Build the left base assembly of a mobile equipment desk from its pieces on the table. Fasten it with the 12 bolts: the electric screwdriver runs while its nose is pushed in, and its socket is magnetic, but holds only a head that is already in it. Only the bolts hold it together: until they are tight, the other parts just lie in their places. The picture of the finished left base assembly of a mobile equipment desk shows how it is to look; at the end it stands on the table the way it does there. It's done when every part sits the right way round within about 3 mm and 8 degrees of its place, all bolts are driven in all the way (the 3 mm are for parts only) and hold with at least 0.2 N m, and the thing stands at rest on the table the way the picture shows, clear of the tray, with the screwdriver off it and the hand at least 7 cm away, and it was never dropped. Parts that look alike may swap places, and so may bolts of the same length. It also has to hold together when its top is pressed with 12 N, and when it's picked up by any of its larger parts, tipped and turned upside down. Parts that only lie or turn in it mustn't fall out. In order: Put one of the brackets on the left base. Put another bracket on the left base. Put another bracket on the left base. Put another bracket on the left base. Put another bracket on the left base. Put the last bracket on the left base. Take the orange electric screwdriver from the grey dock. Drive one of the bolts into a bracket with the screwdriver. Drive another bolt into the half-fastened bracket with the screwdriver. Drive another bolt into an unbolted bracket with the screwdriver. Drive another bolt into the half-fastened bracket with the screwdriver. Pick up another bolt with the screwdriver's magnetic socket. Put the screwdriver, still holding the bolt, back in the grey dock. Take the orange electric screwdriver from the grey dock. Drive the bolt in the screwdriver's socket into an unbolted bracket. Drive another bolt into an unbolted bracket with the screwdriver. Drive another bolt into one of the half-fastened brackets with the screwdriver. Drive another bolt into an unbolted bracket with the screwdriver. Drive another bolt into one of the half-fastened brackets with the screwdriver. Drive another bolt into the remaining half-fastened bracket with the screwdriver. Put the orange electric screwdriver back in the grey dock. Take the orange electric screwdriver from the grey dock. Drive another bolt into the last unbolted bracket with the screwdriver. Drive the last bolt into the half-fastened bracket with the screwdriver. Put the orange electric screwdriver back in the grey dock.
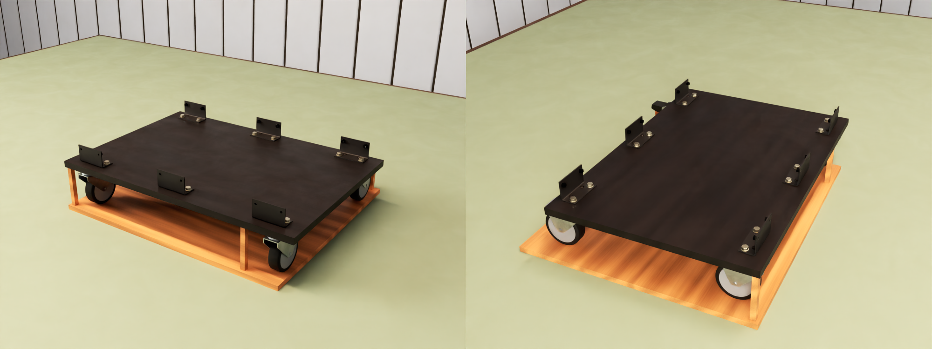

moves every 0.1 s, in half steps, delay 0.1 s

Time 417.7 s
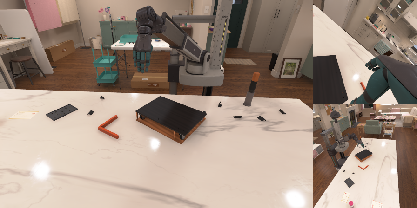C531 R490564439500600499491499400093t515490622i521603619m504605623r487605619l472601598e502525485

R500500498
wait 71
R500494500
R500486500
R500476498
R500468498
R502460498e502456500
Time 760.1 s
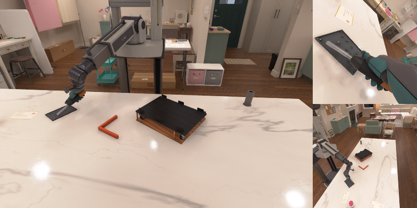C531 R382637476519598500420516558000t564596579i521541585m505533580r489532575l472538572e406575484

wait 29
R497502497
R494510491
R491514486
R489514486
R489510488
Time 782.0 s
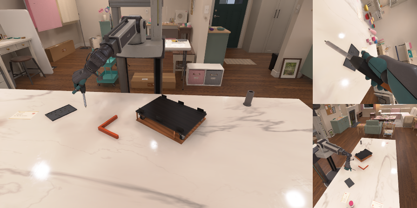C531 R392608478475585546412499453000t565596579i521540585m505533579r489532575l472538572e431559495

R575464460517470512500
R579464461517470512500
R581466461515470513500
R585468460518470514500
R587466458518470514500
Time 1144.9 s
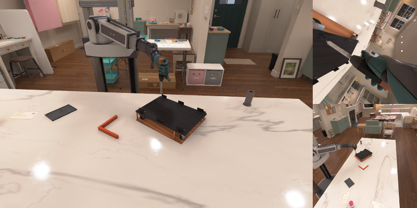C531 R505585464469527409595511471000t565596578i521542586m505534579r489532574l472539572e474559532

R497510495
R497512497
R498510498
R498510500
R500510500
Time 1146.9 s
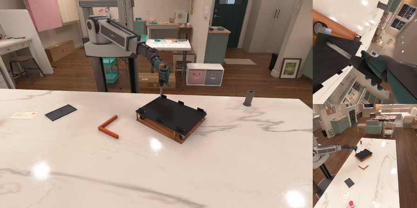C531 R505592463469528409595512471000t565596579i521542586m505534579r489532574l472539572e475565531

R490500502
R491502498
R496502493
R500500490
R502500491
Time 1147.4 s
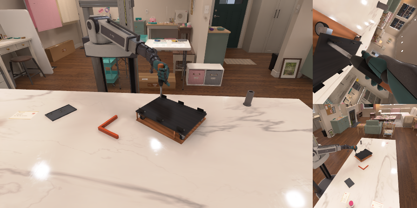C531 R504592463469528409595511471000t564596578i521542586m505534579r489532574l472539572e474565532

R505500497
R504500501
R497500503
R493500504
R492500502
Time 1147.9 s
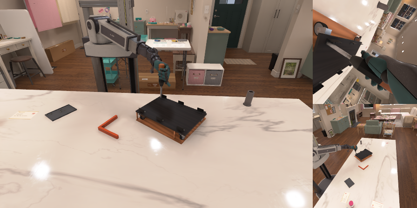C531 R505592463469528409595512471000t565596579i521542586m505534579r489532574l472539572e475565531

R495500497
R499502494
R501506494
R499508496
R497508497
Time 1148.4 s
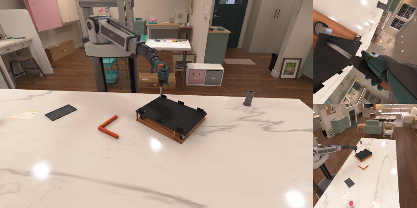C531 R505593463469528409595511471000t565596578i521542586m505534579r489532574l472539572e475565531

R497508497
R499508496
R498508498
R498498498500500500500
R499498496
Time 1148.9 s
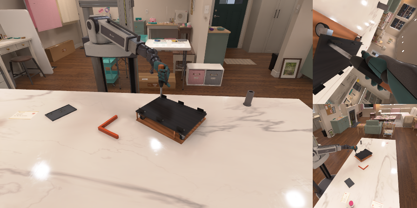C531 R505593463469529409595511471000t564596578i521542586m505534579r489532574l472539571e475565531

hold
hold
hold
R498502498
hold
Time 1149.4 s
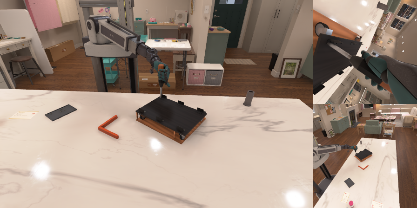C531 R505593463469529410595512471000t565596578i521542586m505534579r489532574l472539571e475565531

R498502498498500500500
R498500498
R496500499
R496502499
R498504498
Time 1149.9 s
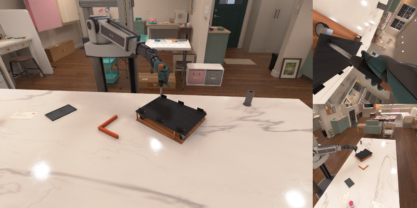C531 R505593463469529409595511471000t565596578i521542586m505534579r489532574l472539571e474565531

R498504498
R498502498498500500500
hold
R498502498
hold
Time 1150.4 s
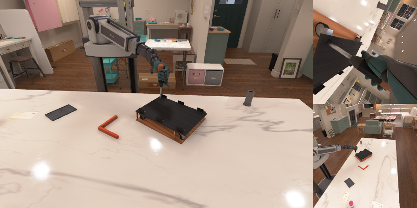C531 R504593463469529409595511471000t565596578i521542586m505534579r489532574l472539571e474565531

R498502500
hold
R498502498
hold
hold
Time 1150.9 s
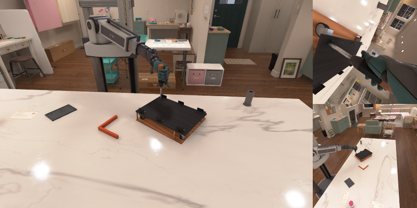C531 R504593463469528409595511471000t565596578i521542586m505534579r489532574l472539571e474565531

R498504498
hold
hold
R498504498
hold
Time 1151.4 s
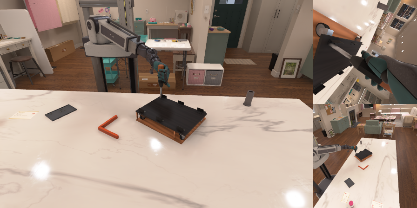C531 R504594463469528409595511471000t565596578i521542586m505534579r489532574l472539571e474566531

R496506499
Ri500497494
R497504497
hold
hold
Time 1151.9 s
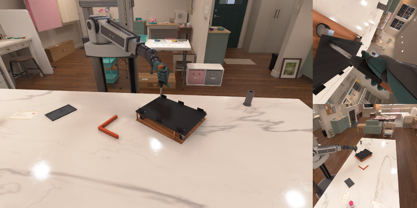C531 R504594463469529409595511471000t564596578i521542586m505534579r489532574l472539572e474566531

hold
hold
hold
hold
hold
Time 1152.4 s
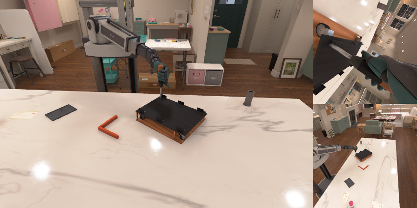C531 R504594463469529409595511471000t564596578i521542586m505534579r489532574l472539572e474566531

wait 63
R498498498
R498492498
R498480498
R496466499
R482454500
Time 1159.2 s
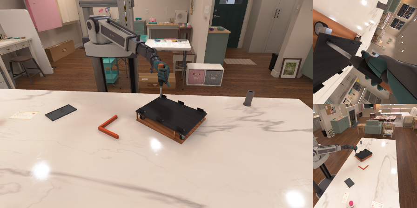C531 R504591463469528409595511471000t565596578i521542586m505534579r489532574l472539572e474564531

R464458494
R450474479513492501500
R442492462524484505500
R435500457526482504500
R425506460523482503500
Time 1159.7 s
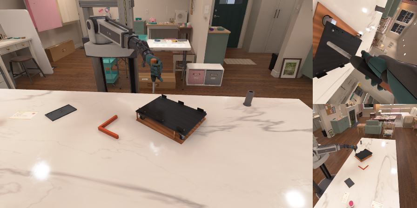C531 R493585458475537410596516479000t565596578i521542586m505534579r489532574l472539572e464555527

R422510462523484503500
R420512465524484505500
R419514467524482507500
R417516468522482505500
R415518470522484505500
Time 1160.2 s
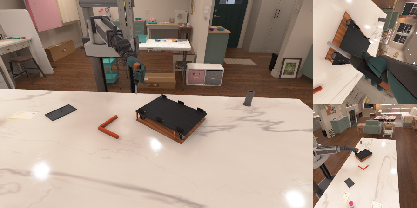C531 R472589449486553416597523498000t565596578i521542586m505534579r489532574l472539572e443549512

R414520472520486508500
R412524475520486508500
R413528477520486508500
R413528477521486510500
R411526477519486510500
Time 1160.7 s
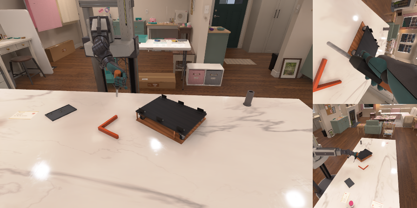C531 R449596442493566425594528517000t565596578i521541586m505534579r489532574l472539572e422549498

R410526475519488510500
R415528478519488512500
R416530480519488512500
R416530482517488512500
R416532484518486514500
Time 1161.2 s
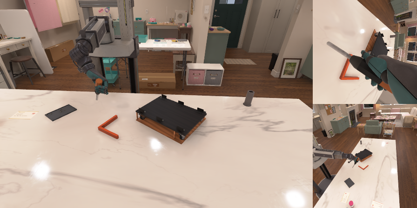C531 R426604437496576435588533533000t565596578i521541586m505534579r489532574l472539572e404551483

R415536487520486514500
R415538487520486514500
R419540488518486516500
R420542490519486518500
R419546494519484518500
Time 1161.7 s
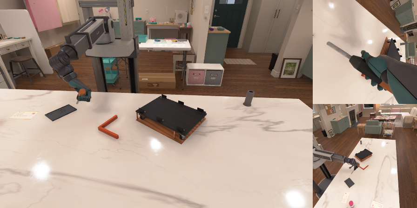C531 R403614434494584447578537550000t565596578i521541586m505534579r489532574l472539572e389555470

R420552498519482520500
R422556501519482522500
R433556503519482522500
R443552503517484523500
R455544500515488519500
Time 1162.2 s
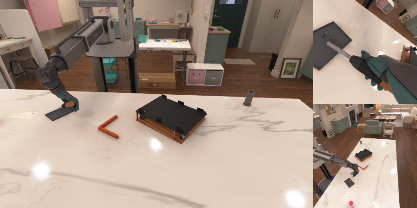C531 R383629434487590459561540568000t565596578i521541586m505534579r489532574l472539572e378565458

R469530497509492512500
R481518496504496507500
R489508498
R496504499
hold
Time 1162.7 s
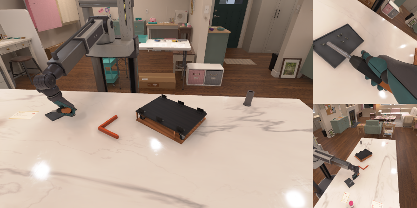C531 R377635434483591462554541574000t565596578i521541586m505534579r489532574l472539572e376572454

hold
hold
hold
hold
hold
hold
R498498500
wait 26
R498500502
R496506509
R491512516
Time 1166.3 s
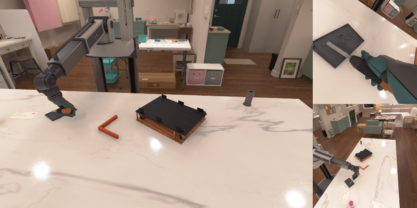C531 R376636434482591462554541573000t565596578i521541586m505534579r489532574l472539572e376572454

R487514515
R486514509502502500500
R485508495504506499500
R484502483506508499500
R483498479504512499500
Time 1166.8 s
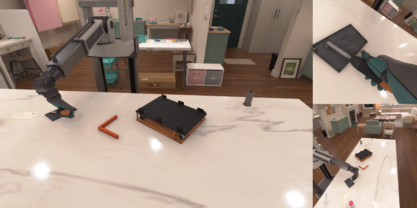C531 R373640435482592464556540572000t565596578i521541586m505534579r489532574l472539572e373575456

R483498477502514500500
R479498478500514500500
R479498480500512500500
R487498487500508500500
R494498493500504500500
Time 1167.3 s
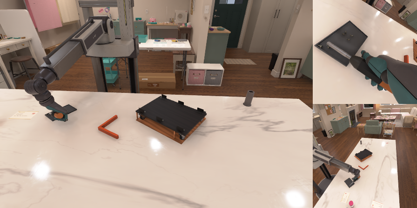C531 R368640430478592468565538566000t565596578i521541586m505534579r489532574l472539572e368576449

R498498498
R500496500500502500500
R503494495
R503490487500506500500
R495490479500512500500
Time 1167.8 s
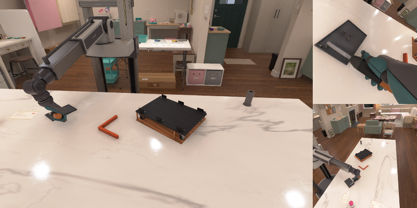C531 R368639428477592468567539563000t565596578i521541586m505534579r489532574l472539572e367575448

R487492472500518500500
R484494467500522500500
R482494465500522500500
R479492462500524500500
R479492464500522500500
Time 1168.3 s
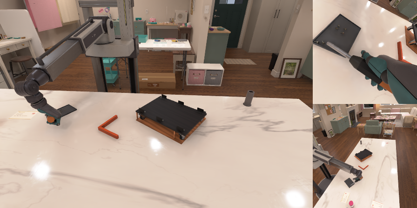C531 R364637420472592473577539551000t565596578i521541586m505534579r489532574l472539572e364574442

R487494480500512500500
R495496495500504500500
hold
hold
hold
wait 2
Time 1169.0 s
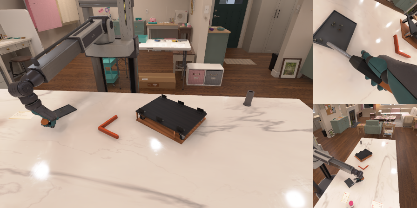C531 R362637417470592475581539544000t565596578i521541586m505534579r489532574l472539572e361574438

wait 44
R491498504502508500500
R477500507502518500500
R471502509500522500500
R473504506500520500500
R473504506500520500500
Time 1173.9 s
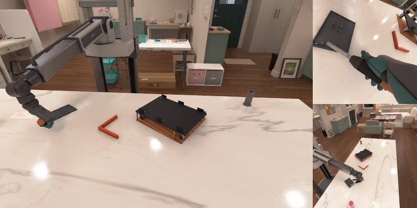C531 R356638418467592480586538532000t565596578i521541586m505534579r489532574l472539572e356574440

R471502509500520500500
R478502511500514502500
R488504511500508502500
R493504506500502500500
R492502502
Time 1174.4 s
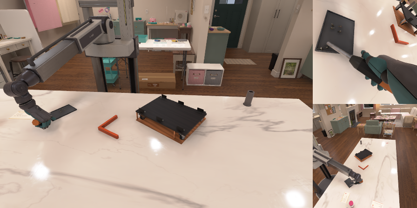C531 R352639421464592483589539522000t565596578i521541586m505534579r489532574l472539572e352576442

hold
R498496500
hold
hold
R503494495
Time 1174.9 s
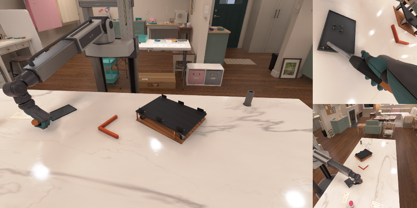C531 R351639421464592483589539523000t565596578i521541586m505534579r489532574l472539572e351576443

R506490490
R512486483500494500500
R516482472500486500500
R515484474502488500500
R509490484502492500500
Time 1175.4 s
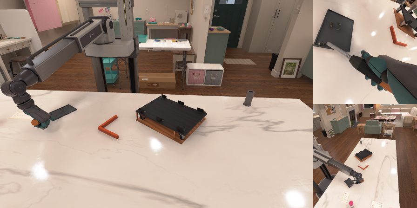C531 R354636416465592481588539528000t565596578i521541586m505534579r489532574l472539572e353574439

R503494493
hold
R500498500
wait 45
R499504504
R496512509
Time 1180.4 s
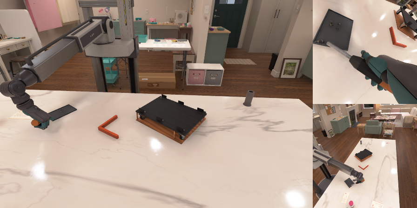C531 R354636415466592480587539530000t565596578i521541586m505534579r489532574l472539572e354573436

R492518512
R493516514
R495510513
R496506511
R496502511
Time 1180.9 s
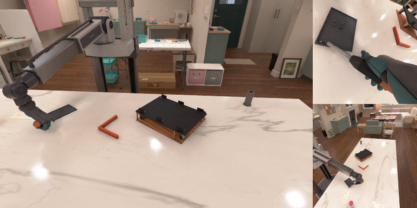C531 R353640418465592481587539530000t565596578i521541586m505534579r489532574l472539572e353576439

R495500513
R495500515
R495498515
R497498513
R498500511
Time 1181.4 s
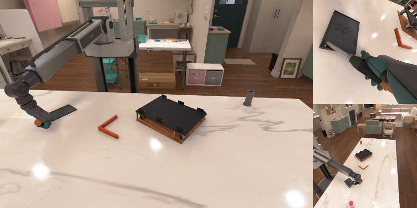C531 R352640422465592481587539530000t565596578i521541586m505534579r489532574l472539572e352577443

R495500507500502498500
R491498504500506498500
R477498499500518500500
R462496494498530500500
R454496496498536500500
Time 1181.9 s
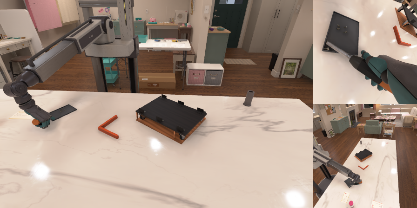C531 R347640422463592485590539518000t565596578i521541586m505534579r489532574l472539572e348577445

R453498500500538500500
R455498502500538500500
R456498506500538500500
R462498513500536500500
R467498516500534500500
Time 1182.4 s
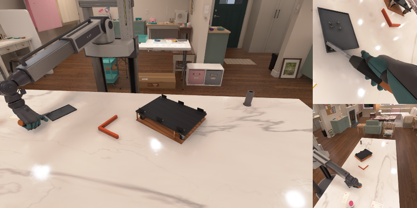C531 R336640424461592497591539489000t565596578i521541586m505534579r489532574l472539572e339577447

R477498517498526500500
R492498518498516500500
R506498525
R515500531
R524498533
